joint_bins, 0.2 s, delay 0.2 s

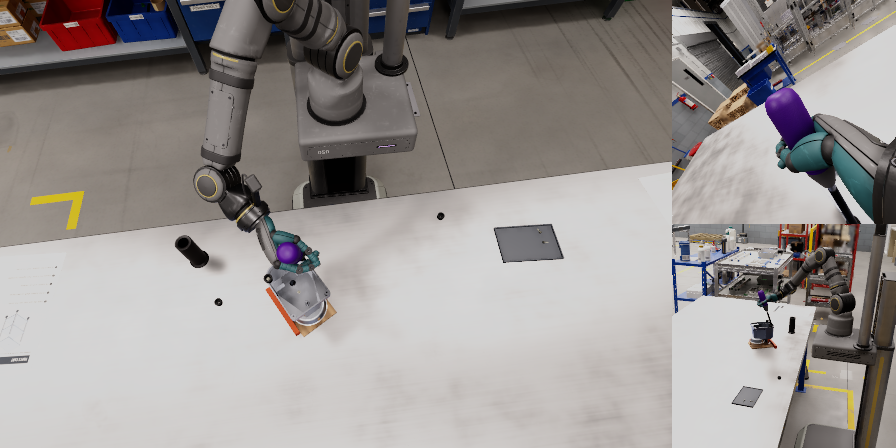R joints 44 31 8 110 78 63 -39, 496 -72 262, 13 95 -27, 92 -21 -32, 0, tips 16 49 98, 17 55 103, 5 37 101. Torso joints 582. Base. Camera 754 -33 870, -46 0 -89, 9 100 -4

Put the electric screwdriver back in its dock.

128 127 128 128 127 128 130 0 128 128 128 128 128 128 128 128 128 128 128 128 128
